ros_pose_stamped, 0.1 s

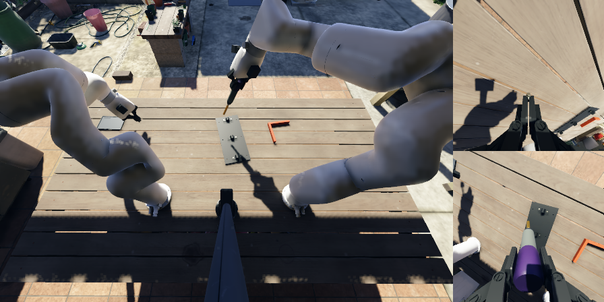R 453 -45 329, 5 31 -95, 44 -86 -26, 34. L 475 506 80, -2 -38 -93, 68 -69 26, 2. Camera -97 0 788, 46 0 -89, 0 -100 0
right_pose: {position: {x: 0.4527, y: -0.0450, z: 0.3292}, orientation: {x: -0.962, y: -0.220, z: -0.058, w: 0.148}}
right_gripper: {position: 0.0344}
left_pose: {position: {x: 0.4745, y: 0.5061, z: 0.0801}, orientation: {x: 0.915, y: 0.354, z: -0.079, w: 0.175}}
left_gripper: {position: 0.0019}

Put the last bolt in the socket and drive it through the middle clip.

right_pose: {position: {x: 0.4556, y: -0.0412, z: 0.3217}, orientation: {x: -0.967, y: -0.190, z: -0.059, w: 0.158}}
right_gripper: {position: 0.0000}
left_pose: {position: {x: 0.4735, y: 0.4525, z: 0.0795}, orientation: {x: 0.951, y: 0.194, z: -0.061, w: 0.233}}
left_gripper: {position: 0.0000}
